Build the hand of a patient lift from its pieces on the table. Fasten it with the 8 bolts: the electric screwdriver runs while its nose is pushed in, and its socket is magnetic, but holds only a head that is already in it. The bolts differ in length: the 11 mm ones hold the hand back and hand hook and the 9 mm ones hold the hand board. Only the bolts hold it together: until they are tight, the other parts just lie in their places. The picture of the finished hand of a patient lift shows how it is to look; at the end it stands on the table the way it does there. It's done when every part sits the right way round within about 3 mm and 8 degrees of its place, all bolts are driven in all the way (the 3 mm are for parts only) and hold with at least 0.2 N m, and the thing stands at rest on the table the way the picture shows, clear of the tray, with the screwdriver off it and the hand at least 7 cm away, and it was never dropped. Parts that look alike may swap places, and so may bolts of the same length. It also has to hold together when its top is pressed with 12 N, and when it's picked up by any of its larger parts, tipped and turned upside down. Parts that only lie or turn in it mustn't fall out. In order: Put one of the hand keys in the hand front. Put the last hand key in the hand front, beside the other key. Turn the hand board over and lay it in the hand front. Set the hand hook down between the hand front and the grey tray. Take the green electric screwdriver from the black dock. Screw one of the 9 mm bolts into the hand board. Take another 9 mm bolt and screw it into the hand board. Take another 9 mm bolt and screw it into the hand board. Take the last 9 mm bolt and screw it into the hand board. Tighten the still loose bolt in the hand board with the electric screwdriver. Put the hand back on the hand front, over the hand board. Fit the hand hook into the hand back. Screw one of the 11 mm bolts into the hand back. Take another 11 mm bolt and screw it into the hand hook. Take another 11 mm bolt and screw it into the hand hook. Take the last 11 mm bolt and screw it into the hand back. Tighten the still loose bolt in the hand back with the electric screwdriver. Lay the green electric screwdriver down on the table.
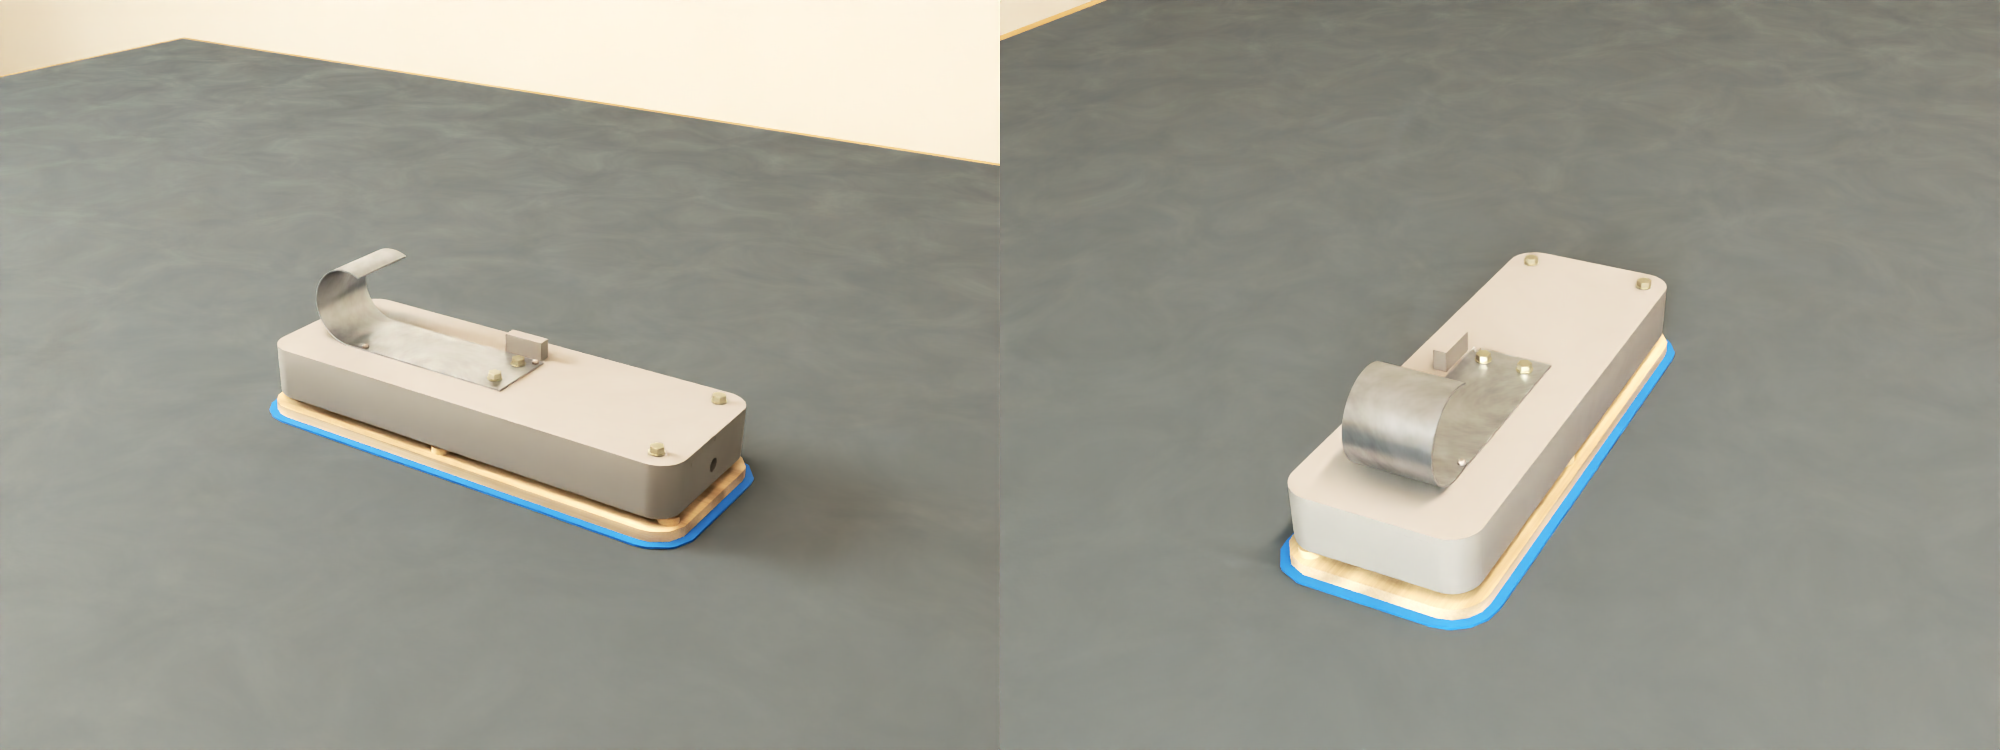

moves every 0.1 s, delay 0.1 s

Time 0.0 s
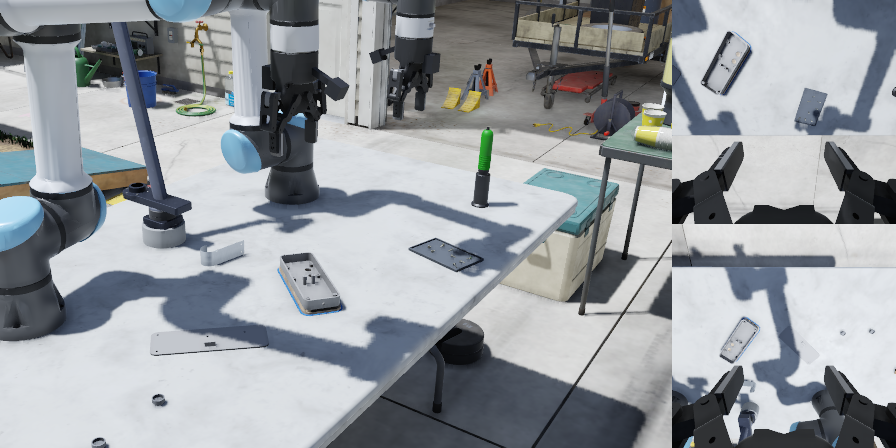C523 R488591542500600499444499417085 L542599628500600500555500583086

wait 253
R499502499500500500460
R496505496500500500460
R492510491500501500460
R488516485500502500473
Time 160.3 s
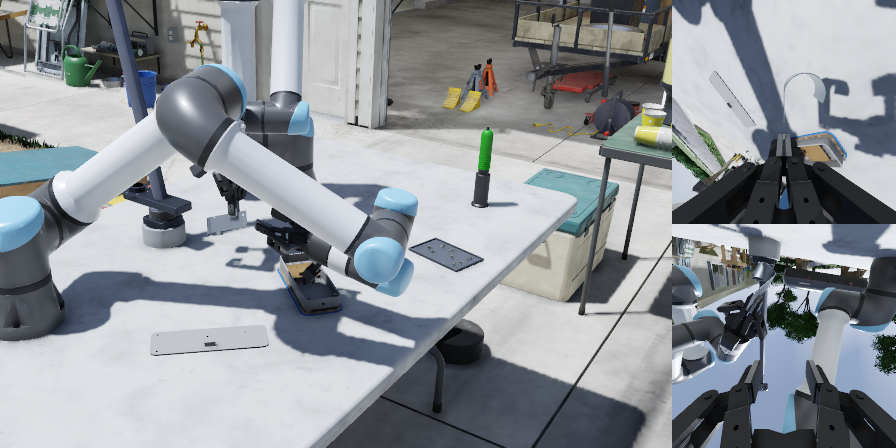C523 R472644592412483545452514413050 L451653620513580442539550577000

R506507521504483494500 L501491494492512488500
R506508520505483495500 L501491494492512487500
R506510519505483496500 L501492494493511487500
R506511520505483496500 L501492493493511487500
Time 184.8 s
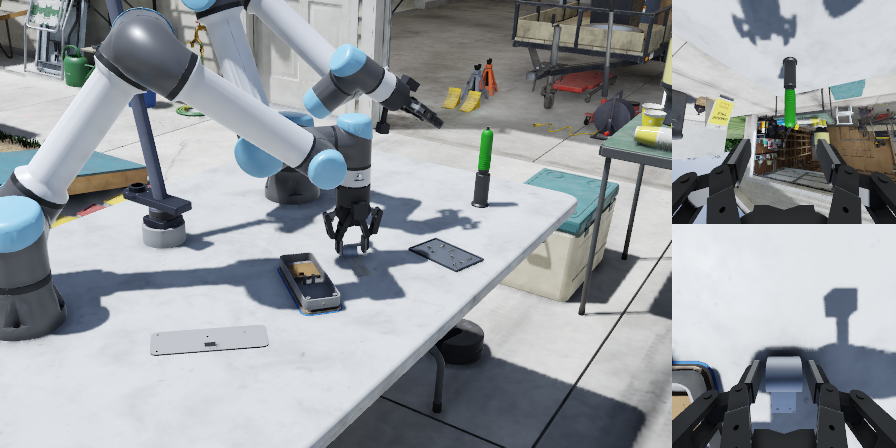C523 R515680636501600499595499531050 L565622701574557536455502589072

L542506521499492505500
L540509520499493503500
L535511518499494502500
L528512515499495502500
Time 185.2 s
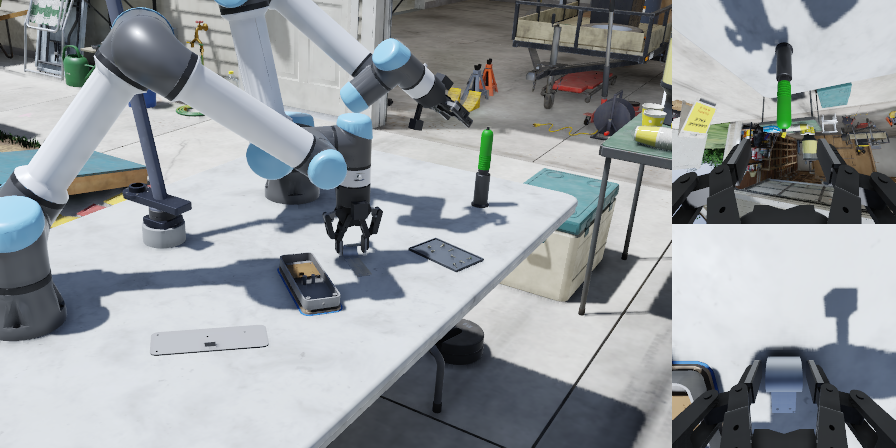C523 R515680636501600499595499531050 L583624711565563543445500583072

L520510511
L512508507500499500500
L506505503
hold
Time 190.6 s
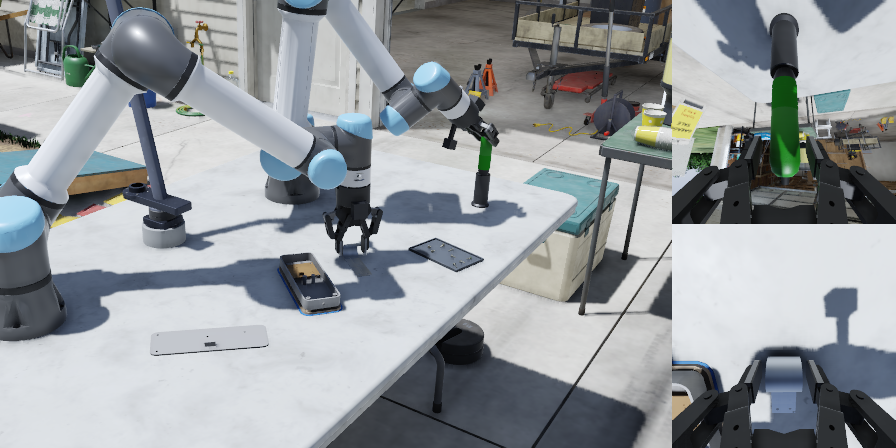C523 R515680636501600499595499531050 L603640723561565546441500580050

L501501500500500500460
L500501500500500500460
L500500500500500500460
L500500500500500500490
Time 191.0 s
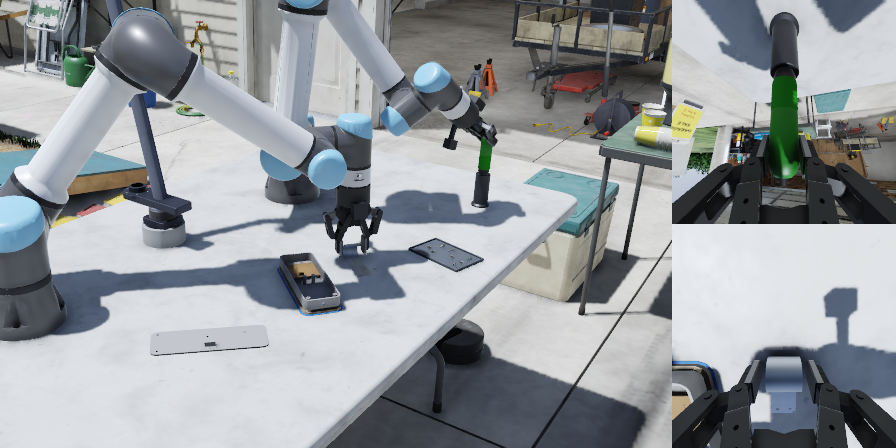C523 R515680636501600499595499531050 L603640724561565546441500580032

L500500500500500500490
L500500500500500500490
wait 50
R500498500 L500498500
R500493499 L500493499
R500485499 L500484499
R501477498502502500500 L500473500
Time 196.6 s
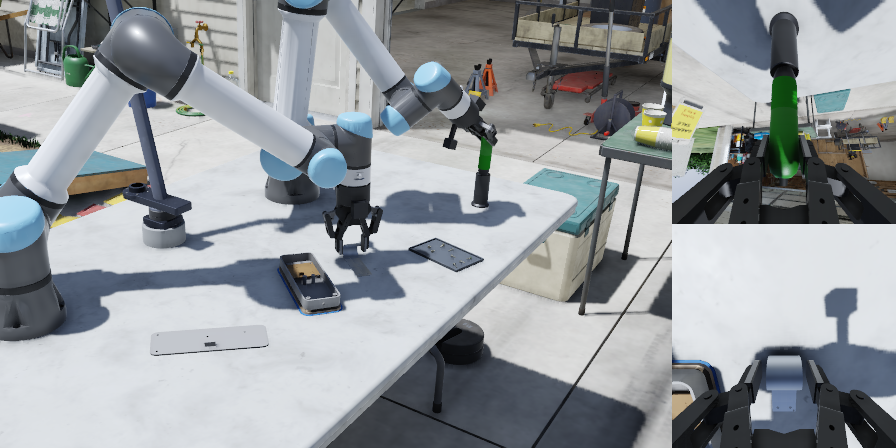C523 R515679635501600499595499531050 L603639723561565546441500580032

R501472497504504500500 L500464500
R502467494507507499500 L499456500
R502466492509509498500 L498452499500501500500
R502468489511511498500 L497453497500502500500
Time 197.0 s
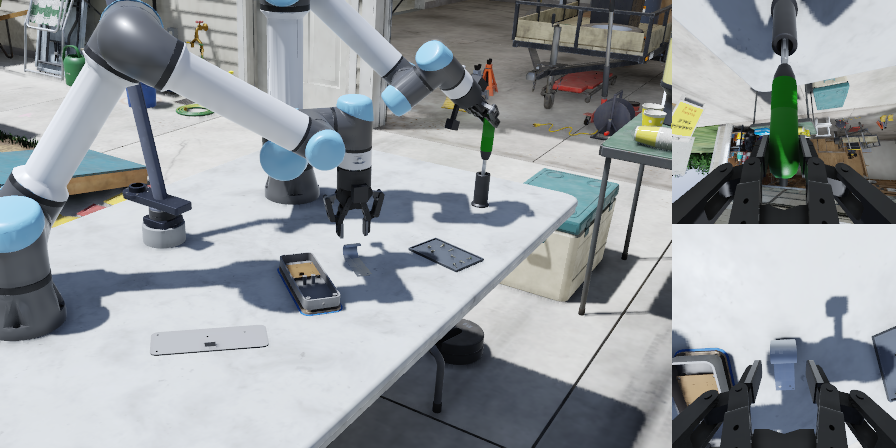C523 R515667634502600505597497525050 L603625723561565546441499580032

R503471488513513498516 L496459493500504501500
R504472487513514498500 L492468487500508502500
R503472486513513498500 L488476481500511504500
R503472486514513498500 L485484476500514505500
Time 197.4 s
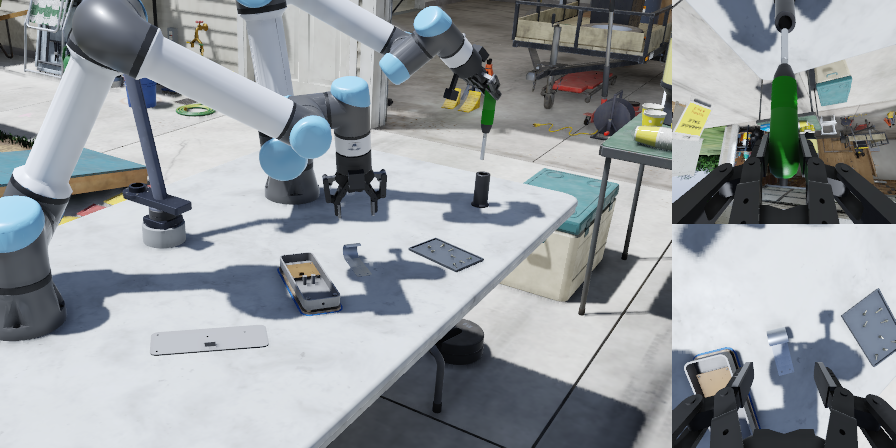C523 R517654629508597522599490506066 L601607720563566541446498584032

R504473485514513498500 L483491473499516506500
R504473483513514498500 L482494471499518505500
R504473483513513498500 L481496471500518505500
R504473483513513498500 L480499470500518505500
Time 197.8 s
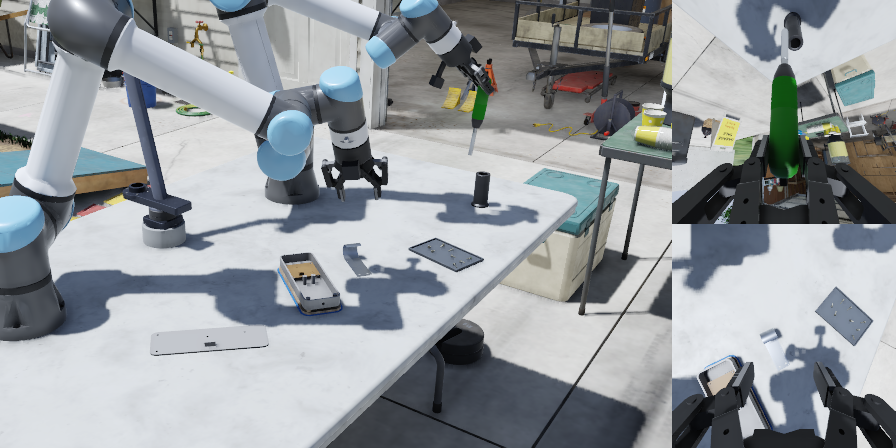C523 R518642622518591538598488483066 L594602709565571526468495594032

R504474483513513498500 L480501470499518505500
R504474483513513497500 L480502470499519505500
R505474481514514497500 L481502469499519504500
R505476480514514498500 L481503469499518503500
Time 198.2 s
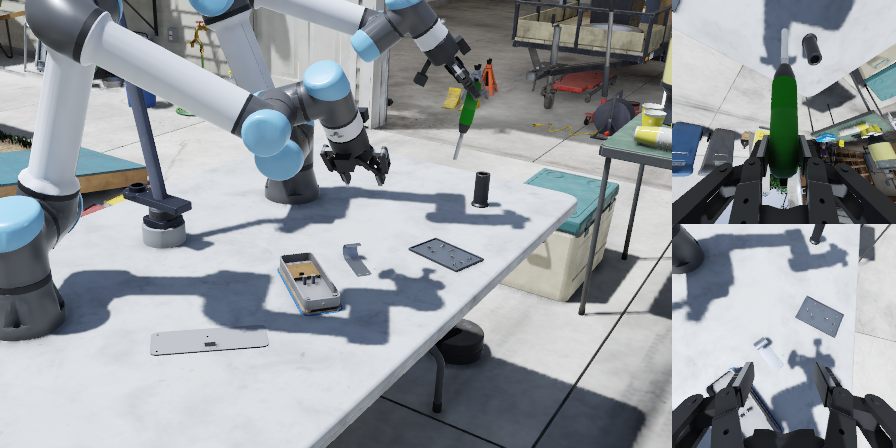C523 R520630615530581550592490462066 L586603696565576508495494600032

R506480481512512498500 L481504470499518503500
R508484485511511498500 L480502469499519503500
R509493491510509498500 L480502469499519503500
R511501498507507498500 L480502470499519503500
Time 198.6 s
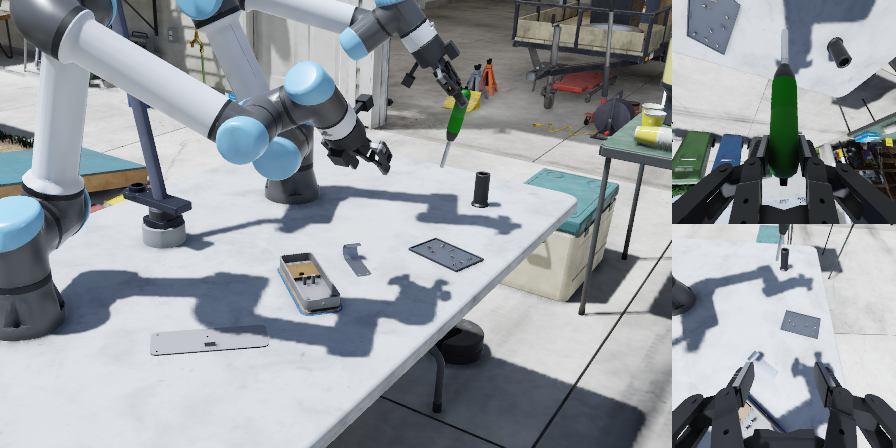C523 R523620607543570558582496443066 L577604682561579490523495597032

R511506504504504499500 L480502470499519502500
R509508507502502500500 L480502469498519501500
R506507506 L480503469498519501500
L480503469497519501500
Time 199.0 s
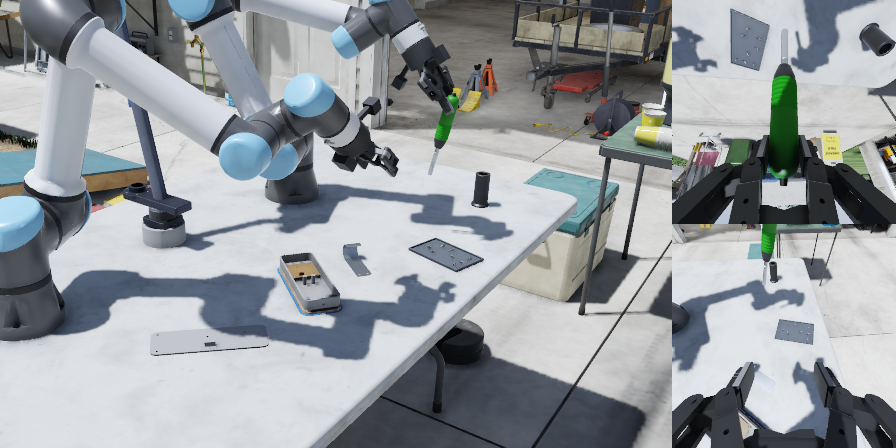C523 R527622607548565559578499437066 L568605668553580472549497587032

L480502470497518501500
R500501500 L479502469497519500500
L480502469497519500500
L480503469497519500500
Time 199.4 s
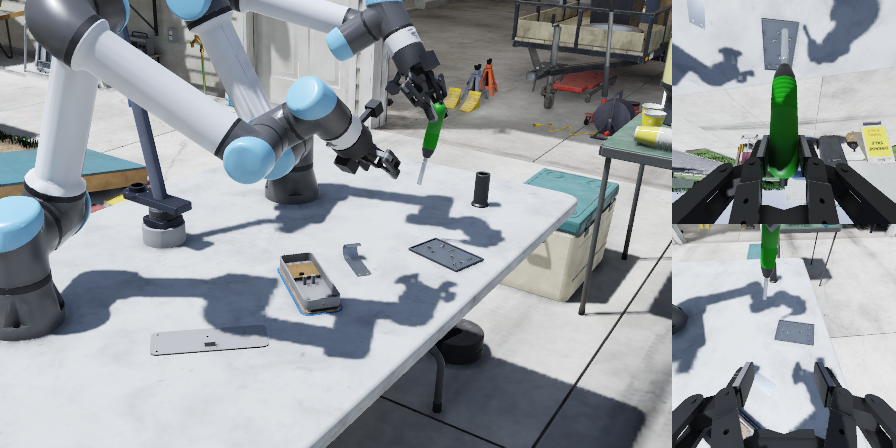C523 R528623608548565559578500437066 L559607655543579456571500570032

L479503469497519499500
L479503469496518499500
L479503469495518499500
L479506469495518499500
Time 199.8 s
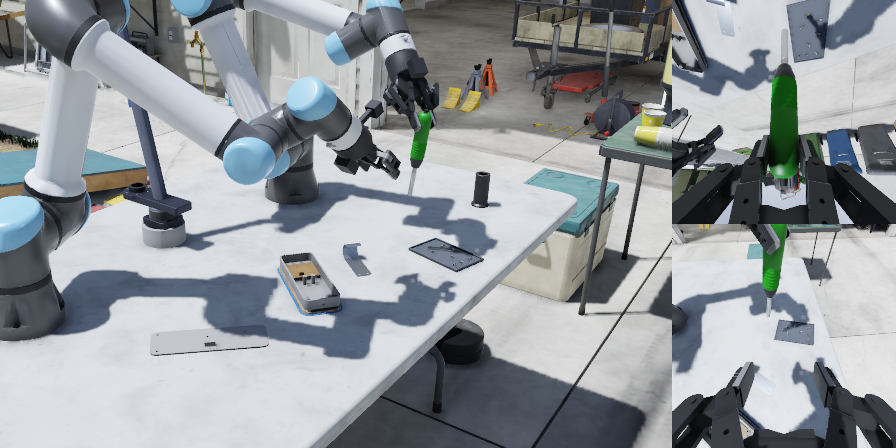C523 R528623608548565559578500437066 L550608641530576442588502548032

L480509470494518498500
L480511471493518498500
L481512472494517498500
L483511476495515498500
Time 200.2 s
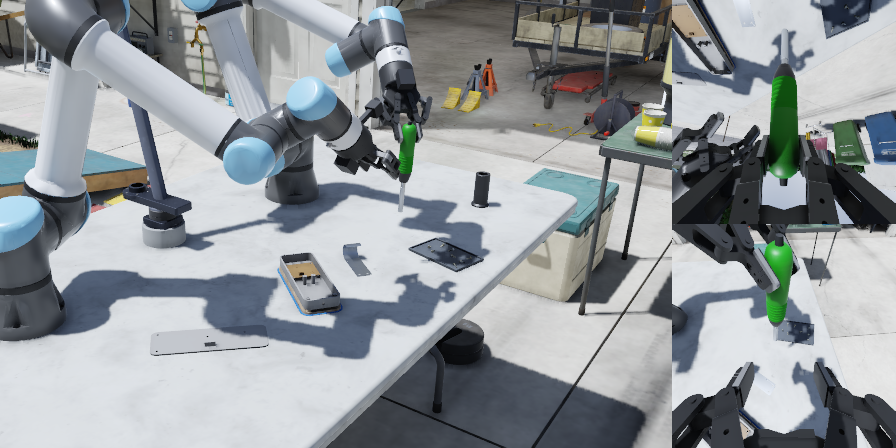C523 R528623608548565559578500437066 L541612628514570430597502522032

L486509481495512499500
L491507486496508499500
L495505492498505500500
L499502497499502500500
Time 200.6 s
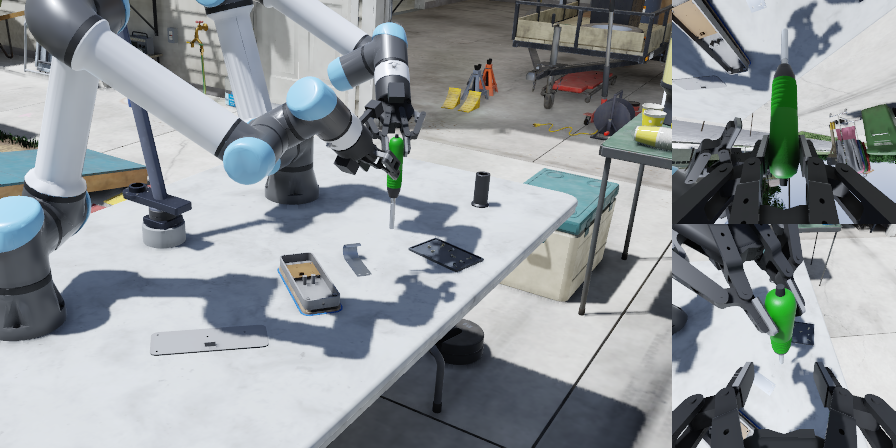C523 R528623608548565559578500437066 L535616619503565424600500504032

hold
L500499500
hold
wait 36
R501501501
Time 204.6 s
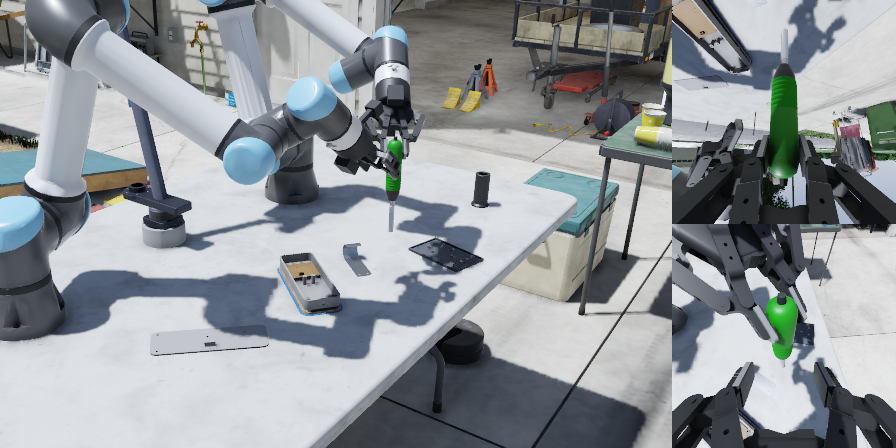C523 R528623608548565559578500437066 L535616618502564424600500503032

R502502503500500499484
R503504506501500499500
R505507508
R507510509501500500500
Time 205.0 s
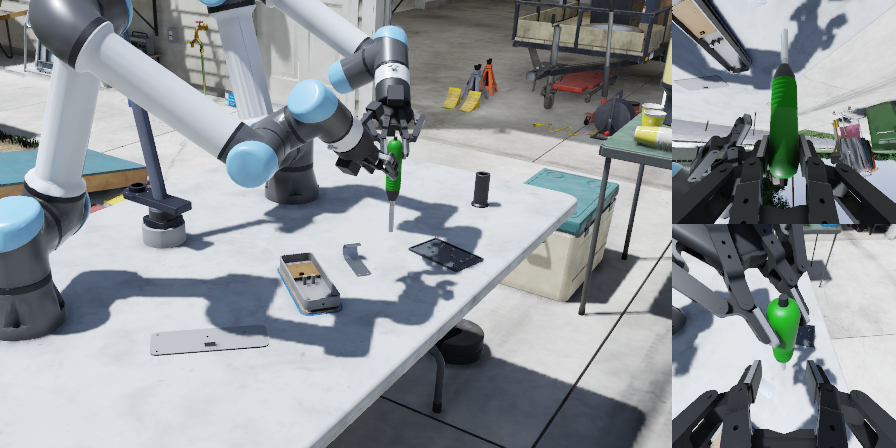C523 R529624610549564560578499437050 L535616618502565424600500503032

R509511511501500499500
R509511512501500499500
R508509511
R506508508
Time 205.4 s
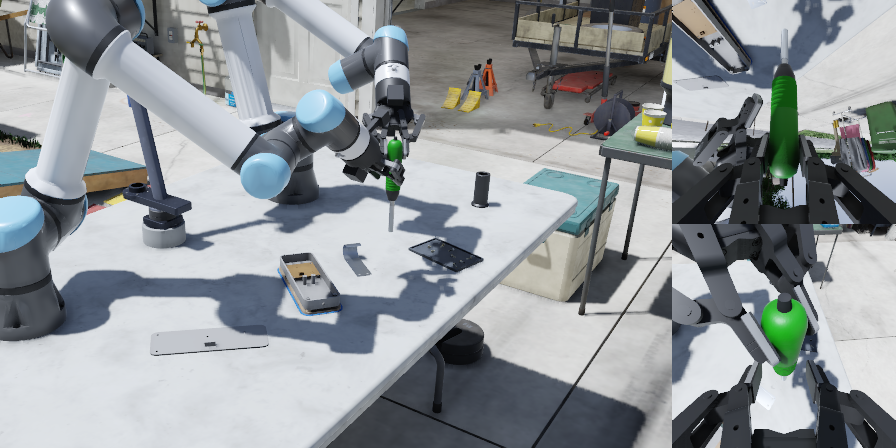C523 R532629615549563560578500437050 L535616618502565424600500503032

R505506506
R503504504
R502502502
R501501501
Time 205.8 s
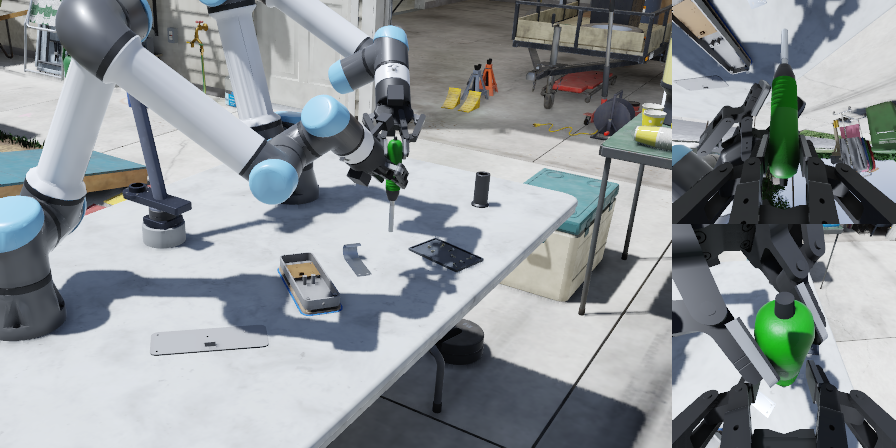C523 R534631617549563560578500437050 L535616618502564424600500503032

hold
hold
R500500500500500500460
R500500500500500500460
R500500500500500500460
